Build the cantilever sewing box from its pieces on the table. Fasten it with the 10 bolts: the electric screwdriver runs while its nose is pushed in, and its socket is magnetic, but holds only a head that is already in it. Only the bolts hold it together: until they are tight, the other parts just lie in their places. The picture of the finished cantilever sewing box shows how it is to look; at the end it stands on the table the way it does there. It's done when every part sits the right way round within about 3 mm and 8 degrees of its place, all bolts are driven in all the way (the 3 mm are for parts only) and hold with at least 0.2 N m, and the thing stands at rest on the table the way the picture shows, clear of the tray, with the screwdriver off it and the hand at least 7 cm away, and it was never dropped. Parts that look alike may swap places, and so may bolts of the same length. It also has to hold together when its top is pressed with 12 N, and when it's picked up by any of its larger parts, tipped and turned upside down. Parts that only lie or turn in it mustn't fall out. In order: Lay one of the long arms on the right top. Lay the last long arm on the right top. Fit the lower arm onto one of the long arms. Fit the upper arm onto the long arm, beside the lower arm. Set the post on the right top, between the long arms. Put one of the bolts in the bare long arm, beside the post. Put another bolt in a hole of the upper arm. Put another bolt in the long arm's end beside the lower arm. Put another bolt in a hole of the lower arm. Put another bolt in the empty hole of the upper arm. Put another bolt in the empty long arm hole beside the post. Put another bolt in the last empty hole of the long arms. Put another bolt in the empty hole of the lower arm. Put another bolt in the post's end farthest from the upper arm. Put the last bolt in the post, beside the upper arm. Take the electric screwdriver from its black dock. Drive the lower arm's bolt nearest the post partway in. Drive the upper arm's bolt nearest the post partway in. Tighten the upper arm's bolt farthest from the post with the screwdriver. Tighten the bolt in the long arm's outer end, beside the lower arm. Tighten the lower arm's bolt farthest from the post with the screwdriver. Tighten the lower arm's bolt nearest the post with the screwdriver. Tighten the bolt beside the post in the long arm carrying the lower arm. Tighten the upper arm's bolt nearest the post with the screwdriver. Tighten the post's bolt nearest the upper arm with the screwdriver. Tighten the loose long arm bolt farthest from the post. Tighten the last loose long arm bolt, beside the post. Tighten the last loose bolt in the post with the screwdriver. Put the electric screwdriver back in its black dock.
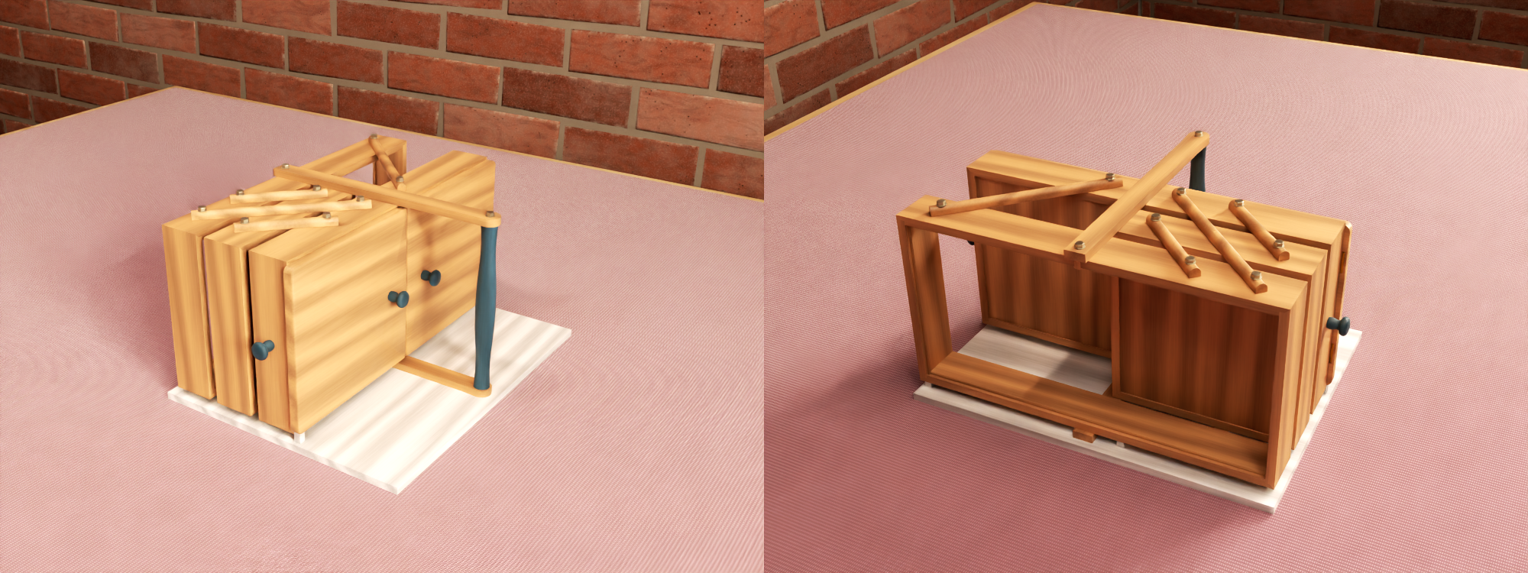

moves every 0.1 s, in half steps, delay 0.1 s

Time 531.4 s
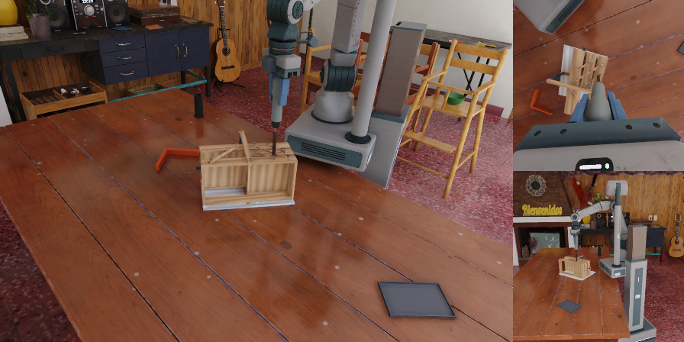C531 R518587485499600500529500404035e574506549

R498500501500618500500e516506486
R500500500500618500500e511504489
R502500499500608500500
R500500500500568500500
R498500501500528500500
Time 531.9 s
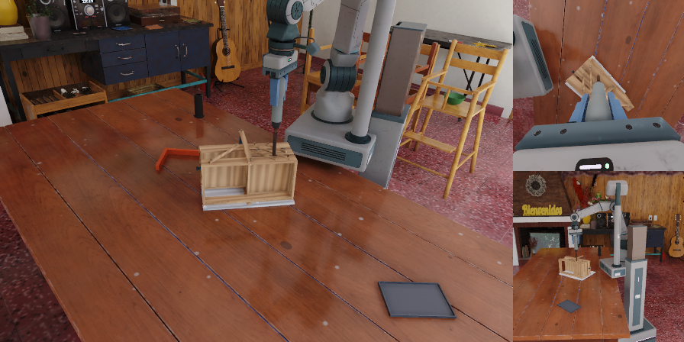C531 R518588485500600501443501418035e577507546

hold
hold
hold
R500498500
R500494500
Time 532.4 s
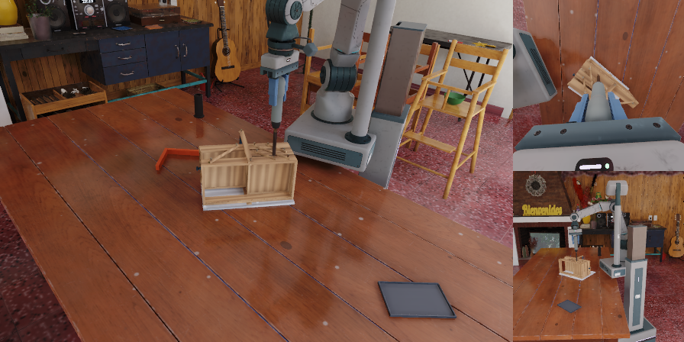C531 R518588485500600501441501420035e577507546

R500490500
R501482502
R499476503
R495472504
R495476504
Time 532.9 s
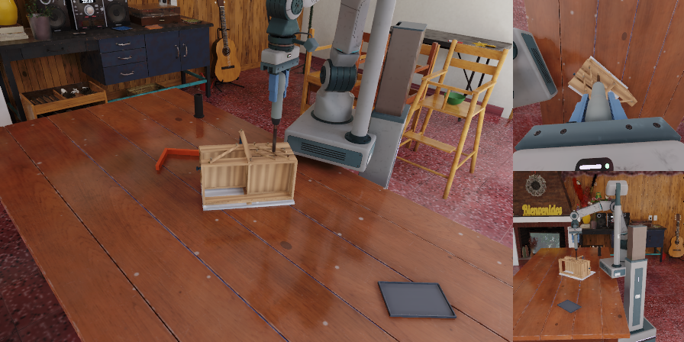C531 R517584485500600501441501420035e577507548

R496484501
hold
hold
hold
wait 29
R503502501500474500500
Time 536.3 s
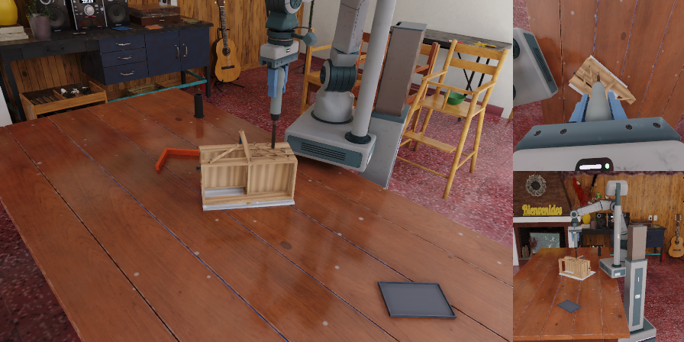C531 R517582485500600501441501420035e576507548

R506508500500430500500
R508512499498396501500
R504516500498384501500
R501514502500382500500
R500512500500382500500
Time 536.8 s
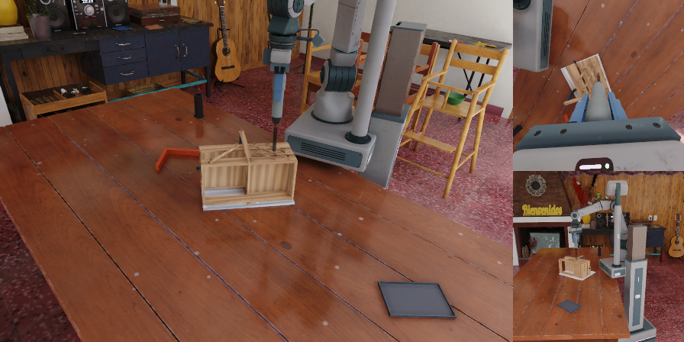C531 R518585485499600500509500400035e573506551

R502508499500382500500e492500501
R502504499500382500500
R500502500500406500500
R498502501500450500500
R499500503500510500500
